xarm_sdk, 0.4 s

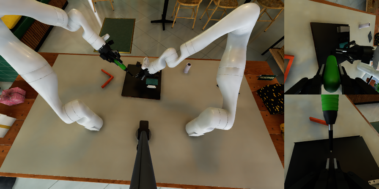R 420 58 87, 13 62 -77, 98 -19 1, 8. L 443 200 204, -9 -56 -82, -15 -81 57, 32. Camera -98 3 805, 45 2 -89, 5 -100 0
right.set_servo_cartesian([420.1, 58.5, 87.2, 179.1, -39.6, 79.4])
right.set_gripper_position(80)
left.set_servo_cartesian([442.6, 199.6, 203.6, 145.2, -0.6, -9.8])
left.set_gripper_position(314)

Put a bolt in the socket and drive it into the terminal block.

right.set_servo_cartesian([419.8, 45.8, 103.6, 180.4, -39.4, 80.1])
right.set_gripper_position(90)
left.set_servo_cartesian([442.4, 203.7, 208.6, 145.1, -0.7, -9.7])
left.set_gripper_position(216)
